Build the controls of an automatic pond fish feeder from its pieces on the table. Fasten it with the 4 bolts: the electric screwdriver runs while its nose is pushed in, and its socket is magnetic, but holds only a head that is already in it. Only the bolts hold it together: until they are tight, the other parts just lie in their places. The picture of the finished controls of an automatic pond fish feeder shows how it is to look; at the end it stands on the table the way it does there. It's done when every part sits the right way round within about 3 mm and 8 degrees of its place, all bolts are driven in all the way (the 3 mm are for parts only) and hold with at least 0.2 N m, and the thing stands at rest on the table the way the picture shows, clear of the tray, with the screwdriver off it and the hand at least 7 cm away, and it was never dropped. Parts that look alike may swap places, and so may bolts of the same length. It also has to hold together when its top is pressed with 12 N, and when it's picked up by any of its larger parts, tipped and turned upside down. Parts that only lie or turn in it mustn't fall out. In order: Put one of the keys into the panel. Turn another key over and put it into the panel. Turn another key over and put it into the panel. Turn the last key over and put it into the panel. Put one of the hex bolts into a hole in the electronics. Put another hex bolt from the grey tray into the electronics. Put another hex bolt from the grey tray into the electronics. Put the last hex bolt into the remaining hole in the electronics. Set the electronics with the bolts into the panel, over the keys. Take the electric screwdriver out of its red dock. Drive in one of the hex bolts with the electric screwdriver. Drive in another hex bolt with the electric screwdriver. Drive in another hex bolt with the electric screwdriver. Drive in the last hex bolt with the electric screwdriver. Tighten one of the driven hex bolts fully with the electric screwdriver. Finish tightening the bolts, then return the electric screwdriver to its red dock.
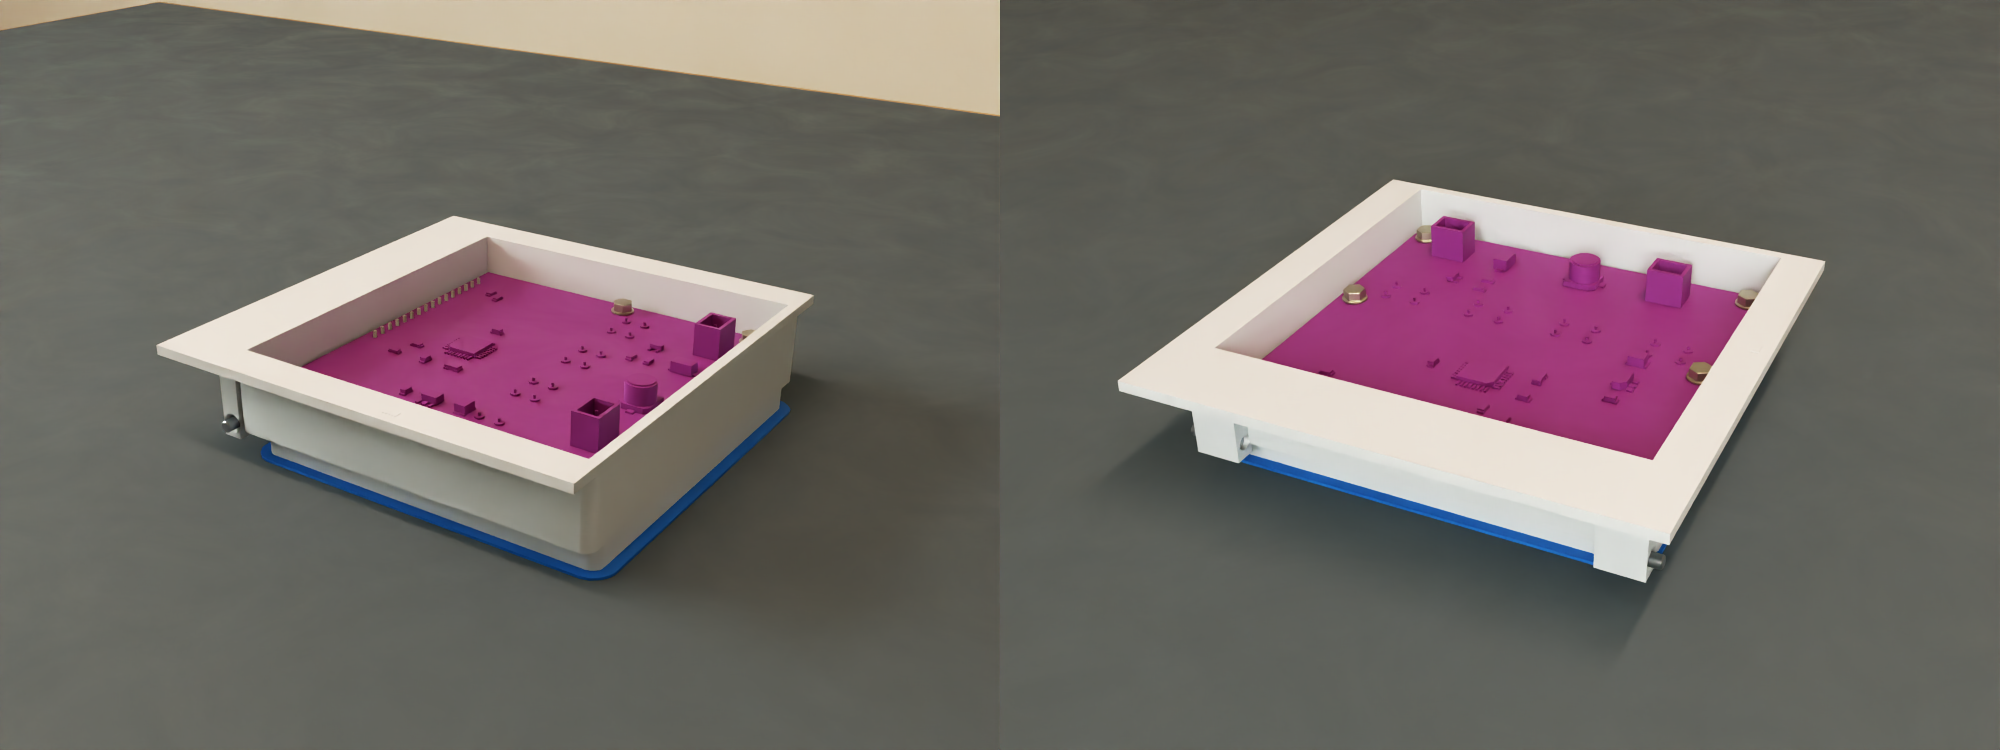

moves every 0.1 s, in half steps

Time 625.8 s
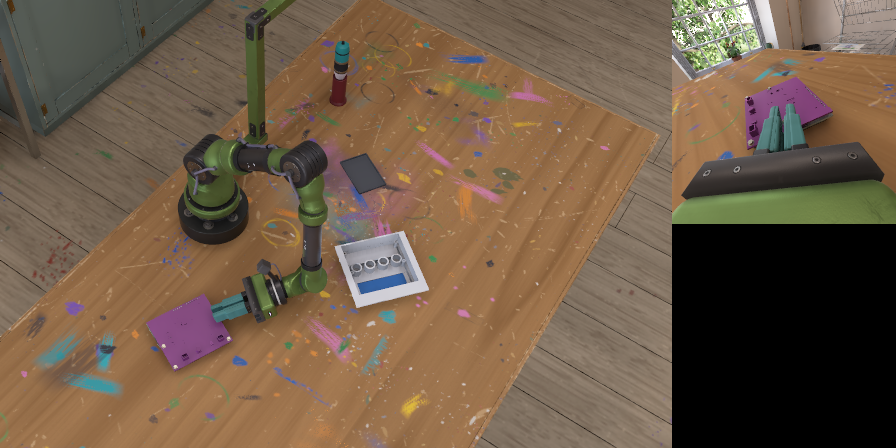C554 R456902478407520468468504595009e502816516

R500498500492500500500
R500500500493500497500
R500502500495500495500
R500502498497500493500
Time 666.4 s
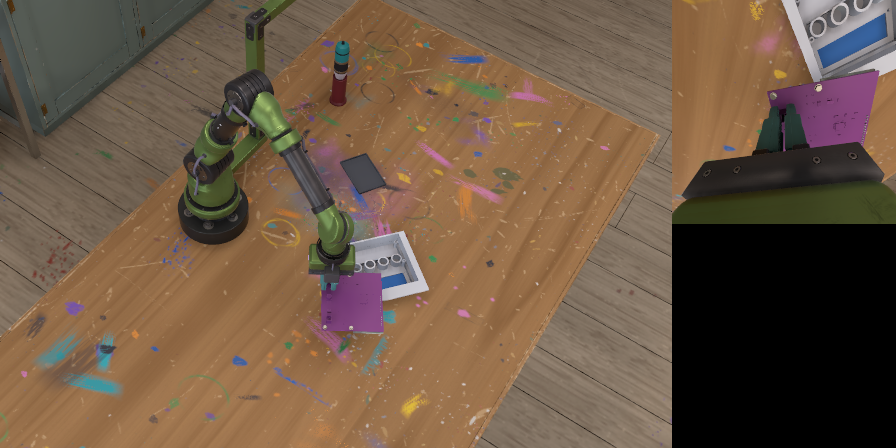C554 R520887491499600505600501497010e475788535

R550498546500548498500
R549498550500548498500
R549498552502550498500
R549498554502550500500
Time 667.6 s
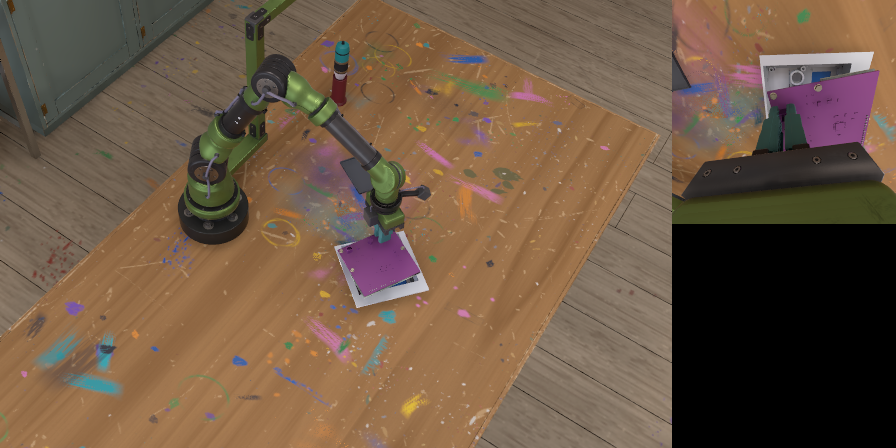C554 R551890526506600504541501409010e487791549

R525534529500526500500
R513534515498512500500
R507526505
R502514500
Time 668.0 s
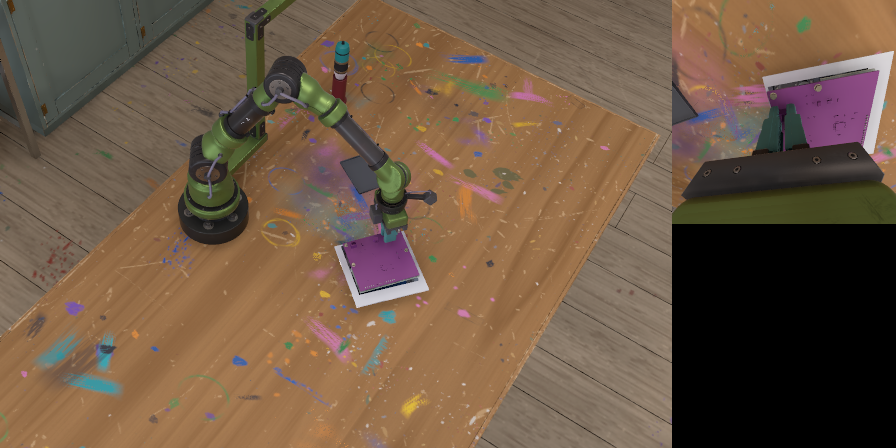C554 R554897530506600503530501405010e492794551

R500506498
hold
R500500500
hold
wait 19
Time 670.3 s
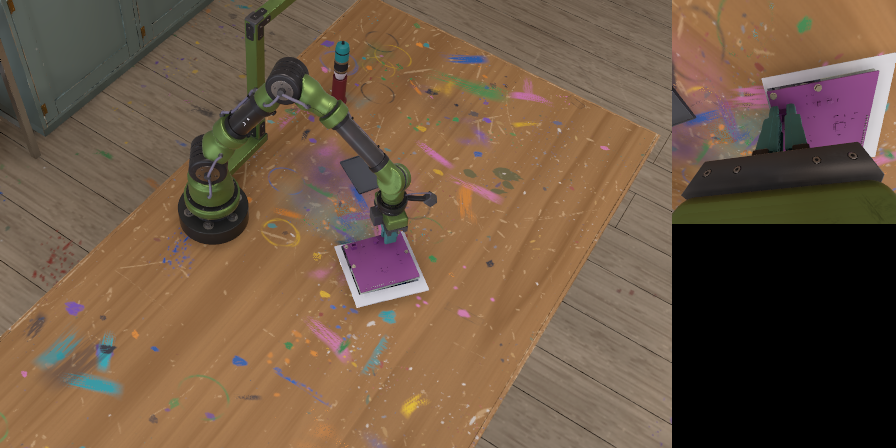C554 R555898530506600503530501405010e492795551

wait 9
R500502498498502500500
R498506498498502498500
R496508499
R496504497
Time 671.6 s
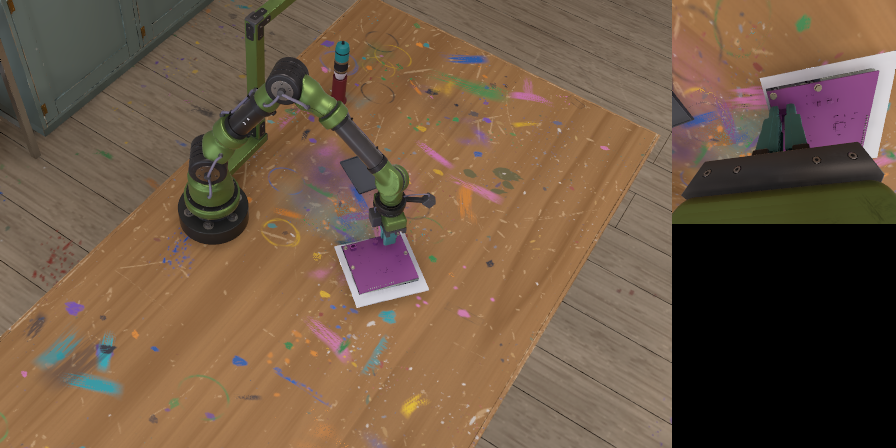C554 R554899530508600503529500404010e492795551

R498504498
R498506500497500504500
R498508500497500507500
R500508498496500509500
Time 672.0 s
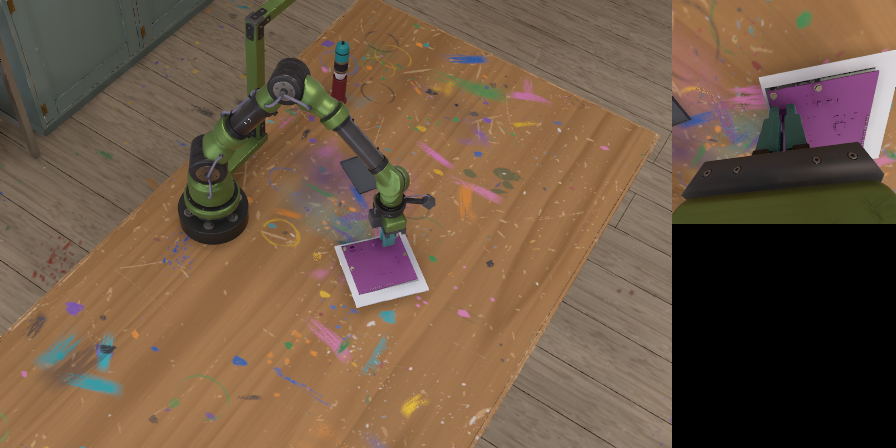C554 R554901530505600502530500404010e494795552

R500510498496500509500
R500510500
R500510500497500504500
R502508500
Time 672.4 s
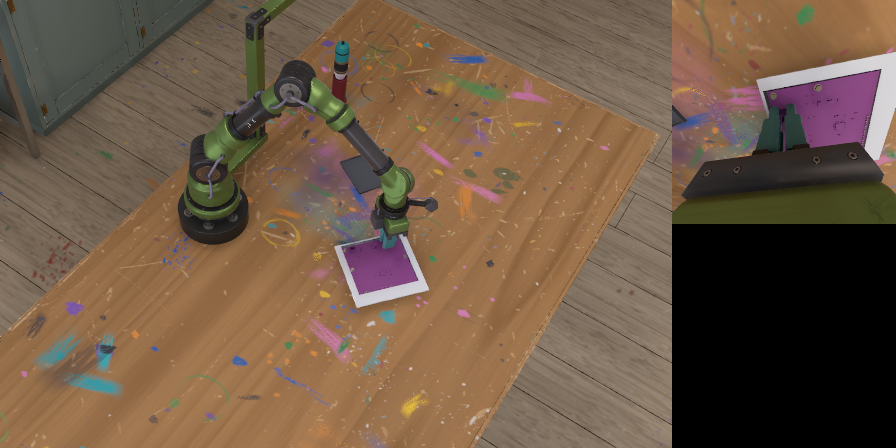C554 R554903530500600500530500405010e497798553

R502506498
R502504500
R502502500
hold
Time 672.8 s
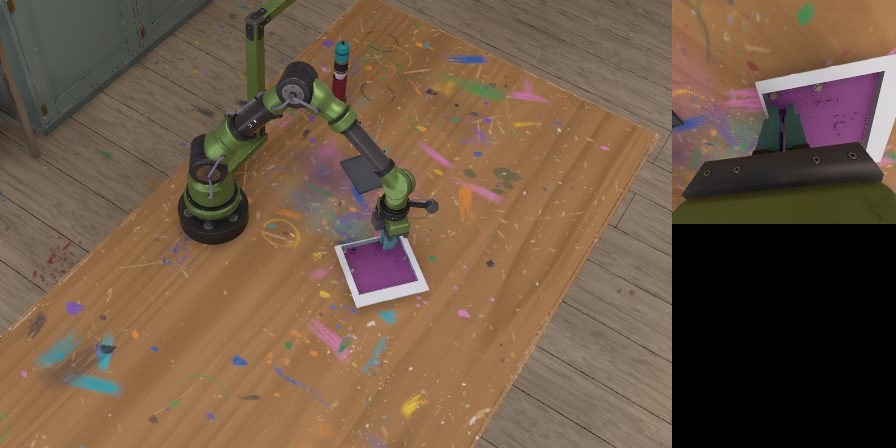C554 R554904530500600500530500404010e498798553

hold
hold
hold
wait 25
R500502500
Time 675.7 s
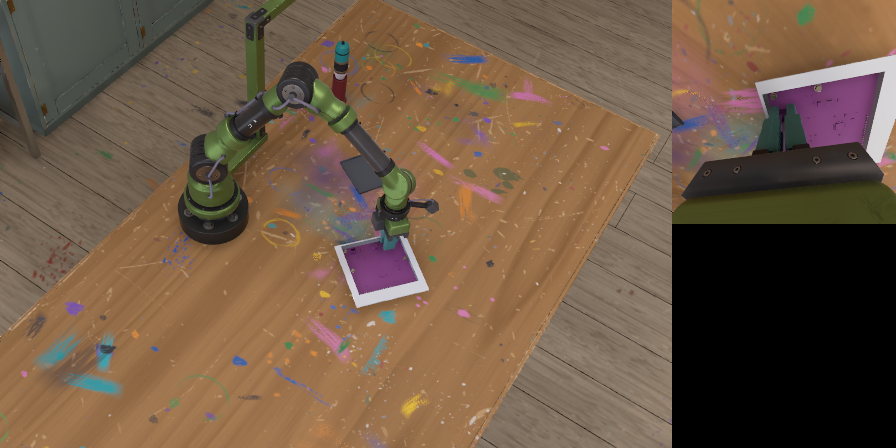C554 R555904530500600500530500405010e498798553

R498502500
R498502500
R500502500
R500504500
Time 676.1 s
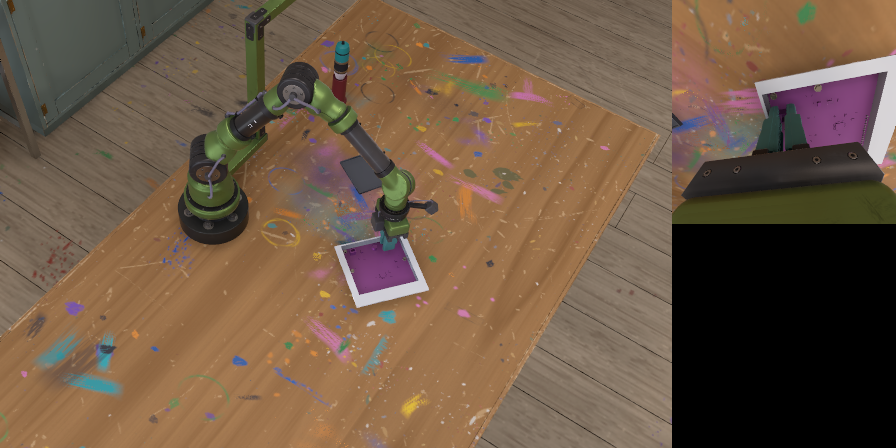C554 R554905530500600500530500405010e498799553

R498504502
hold
R498500502
R496498499500502502500
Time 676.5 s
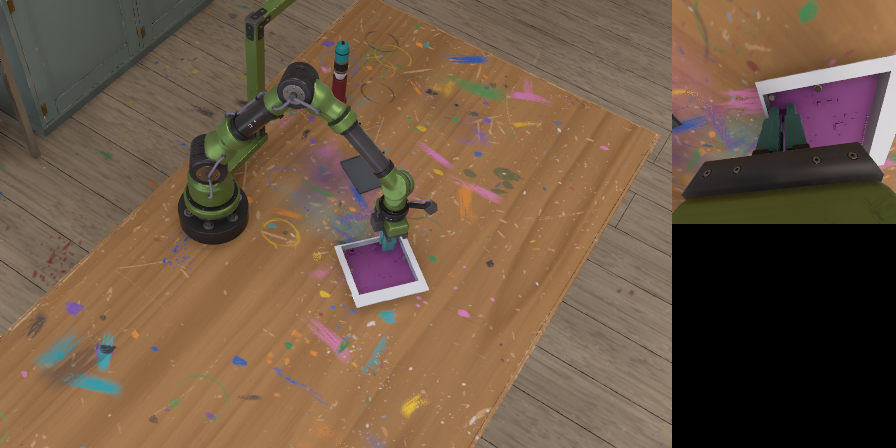C554 R554906530500600500530500405010e498799553

hold
R499498496
R499500496
R499500494
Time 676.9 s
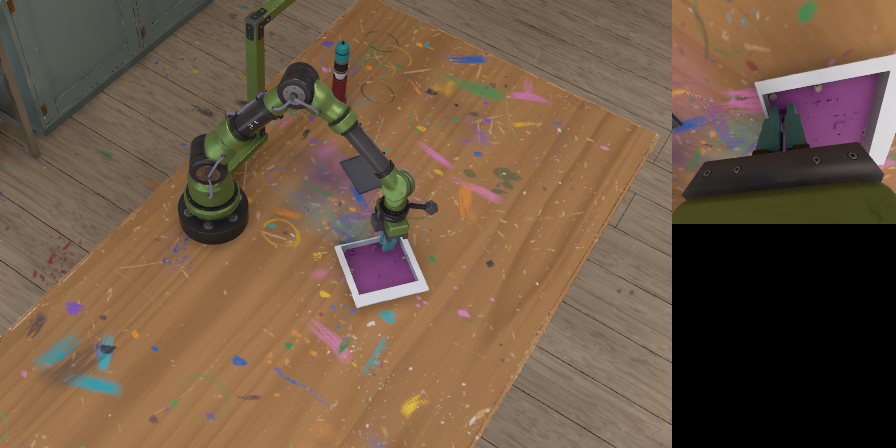C554 R554905530500600500529500404010e498799552

R501500496
hold
R502498498
hold
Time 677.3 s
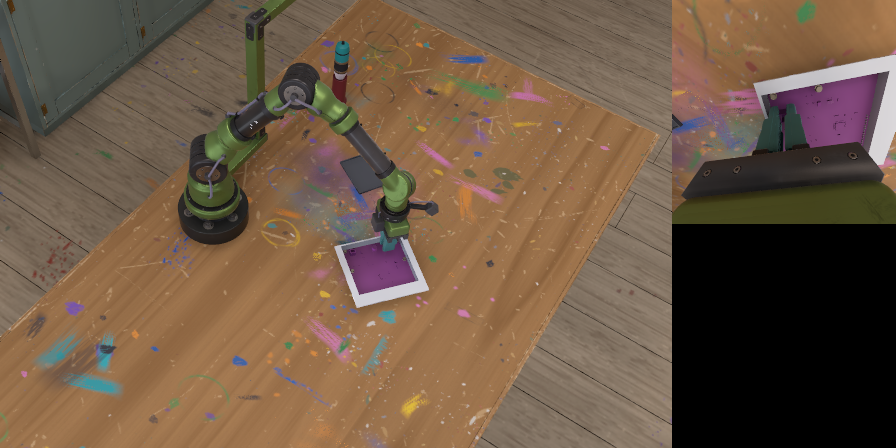C554 R554905530499600500529500404010e498799552

R502500500
R502500502
R499500504
hold
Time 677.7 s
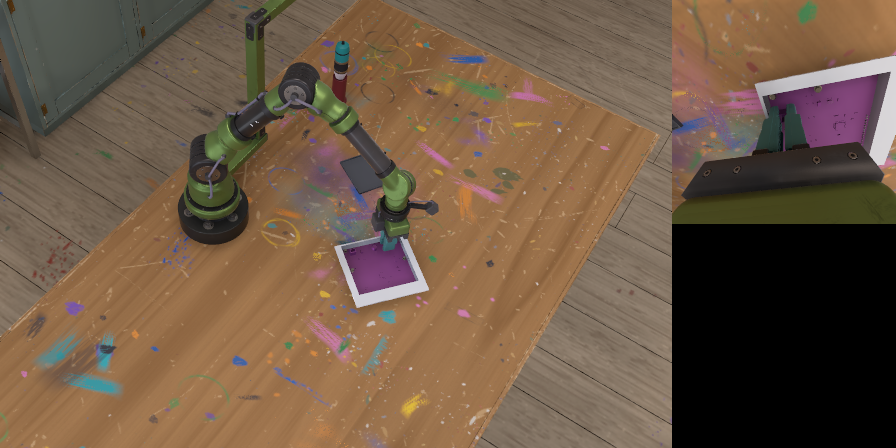C554 R554906530499600500529500404010e499799553

R498498502
R498498500
R498500498500500500500
hold
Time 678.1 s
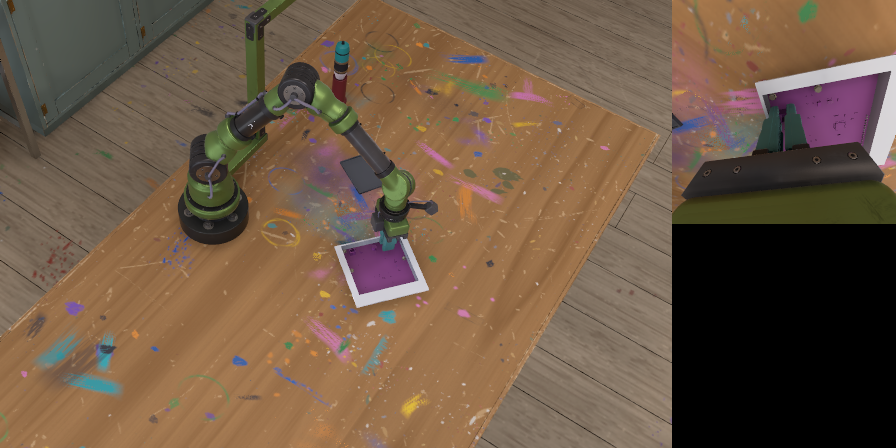C554 R554906530500600500529500404010e498799553

hold
R500500498
R500502498
hold
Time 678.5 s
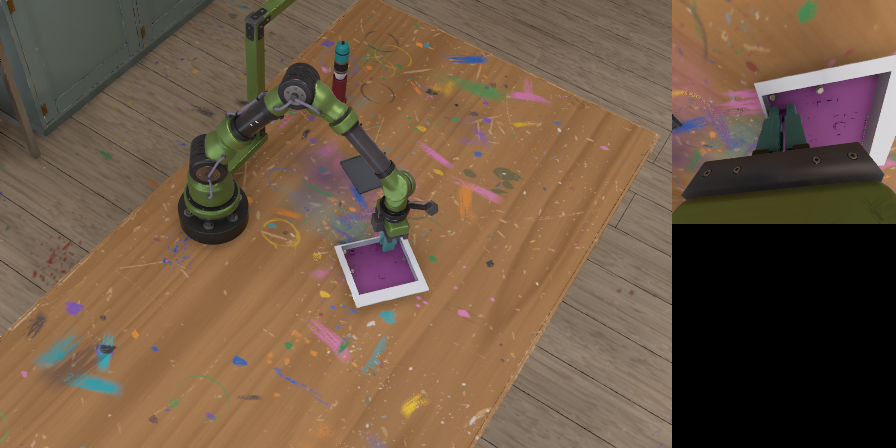C554 R554906530499600500529500404010e499799553

R500500500502500500500
hold
hold
hold
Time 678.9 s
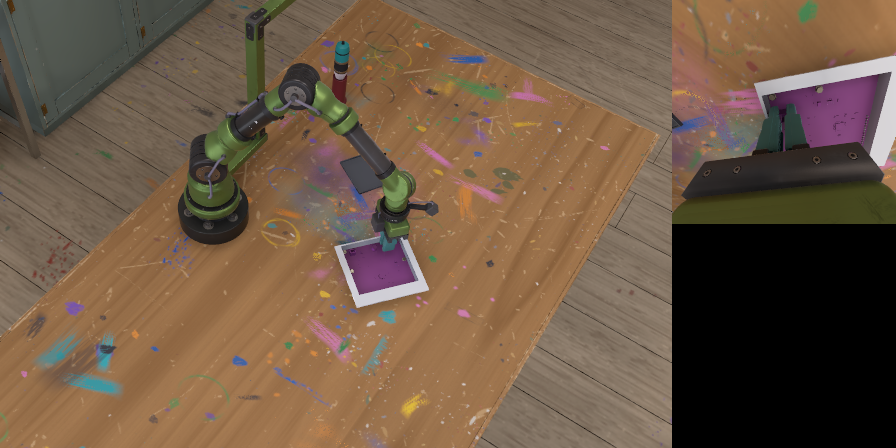C554 R554906530499600501529501404010e499799552

hold
hold
hold
hold
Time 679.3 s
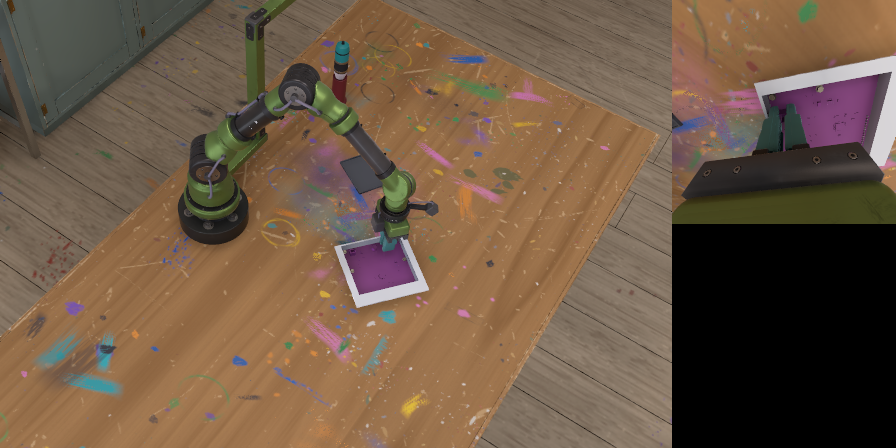C554 R554906530499600501529501404010e499799552

hold
hold
hold
hold
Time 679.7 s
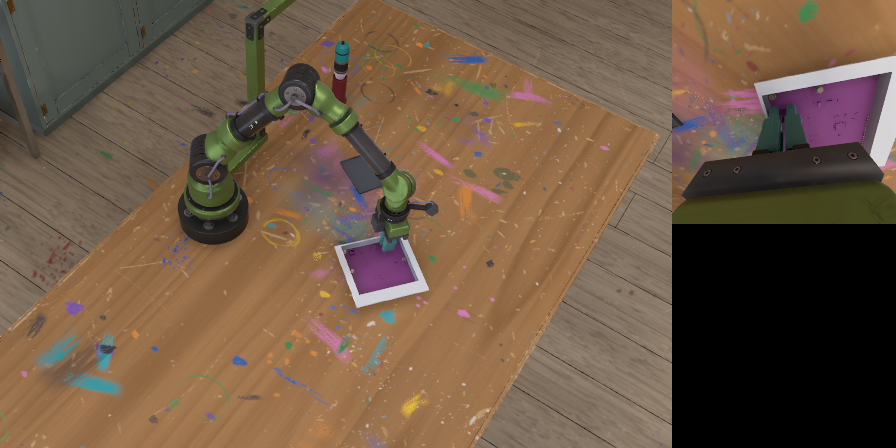C554 R554906530499600501529501404010e499799552

hold
hold
hold
hold
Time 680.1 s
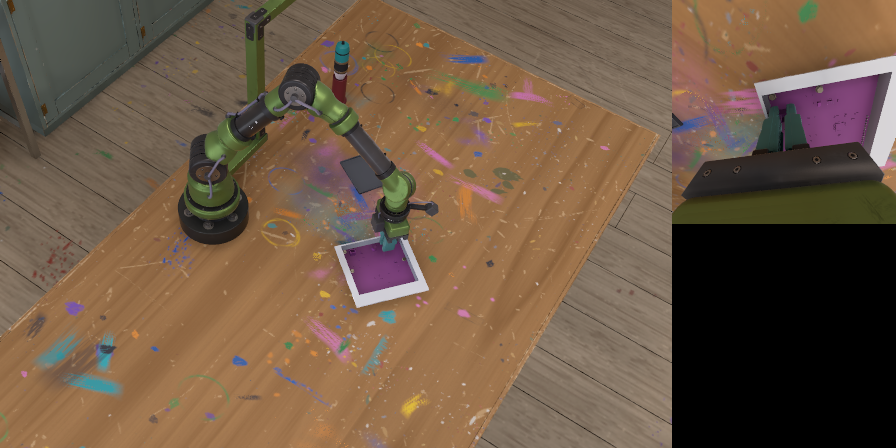C554 R554906530499600501529501404010e499799552

hold
hold
hold
hold
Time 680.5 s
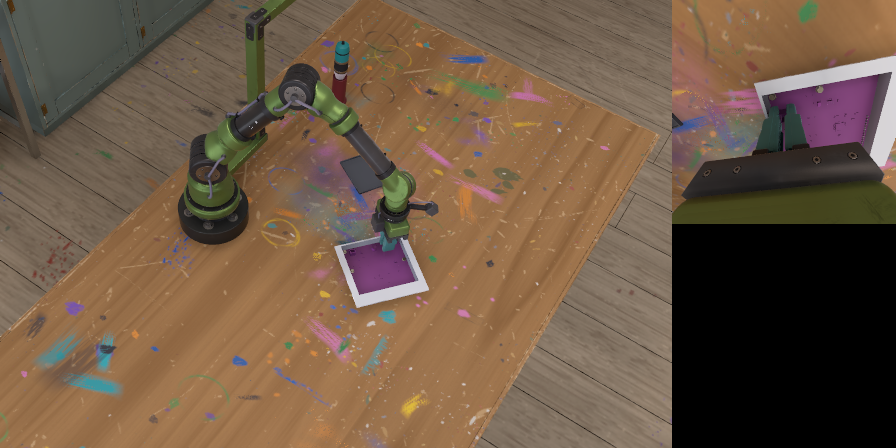C554 R554906530499600501529501404010e499799552

hold
hold
hold
hold
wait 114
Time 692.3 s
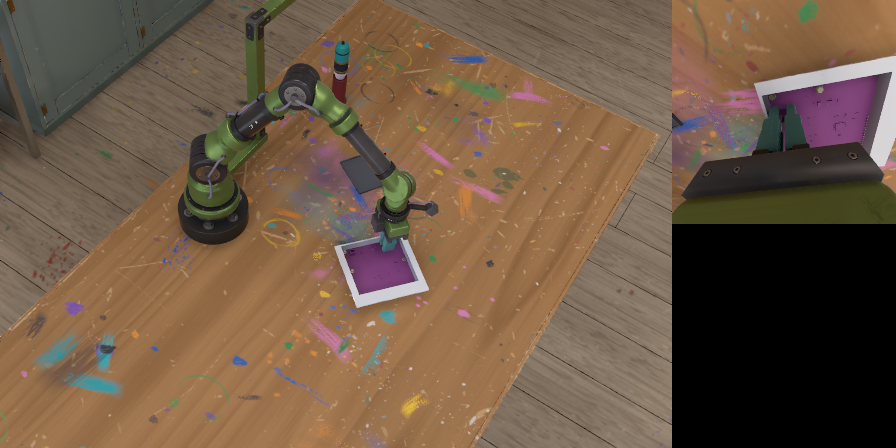C554 R554906530499600501529501404010e499799552

hold
hold
hold
hold
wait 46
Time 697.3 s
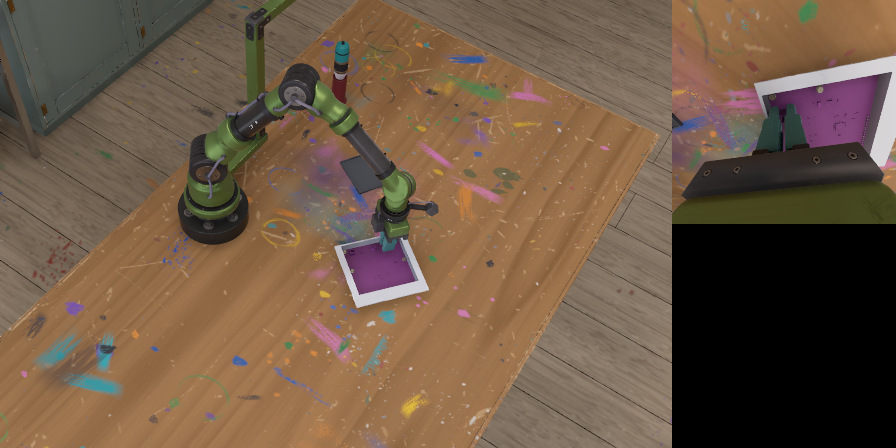C554 R554906530499600501529501404010e499799552

hold
hold
hold
hold
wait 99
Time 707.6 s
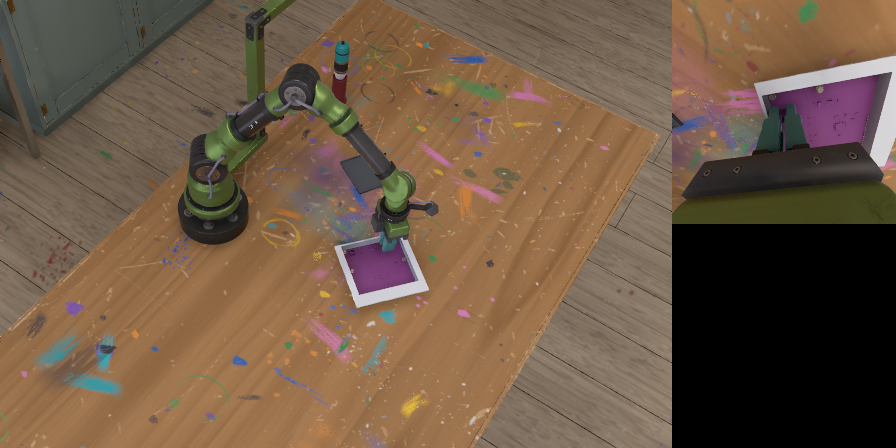C554 R554906530499600501529501404010e499799552

R500500500498500500515
R500502500500500500506
hold
hold
